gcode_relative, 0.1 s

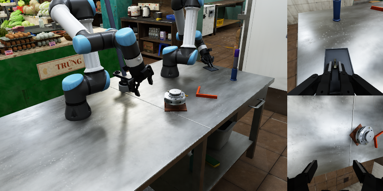R 463 -264 231, -1 34 -94, 1 94 34, 85. L 223 767 29, 70 -31 -64, -40 -92 0, 13. Camera 1184 -959 673, -65 62 -43, 70 71 -4

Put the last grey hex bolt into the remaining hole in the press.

T1 G91 G1 X0.0 Y0.1 Z0.0
T2 G91 G1 X3.4 Y-3.2 Z8.7 A0.3 B0.3 C0.0 S0.3
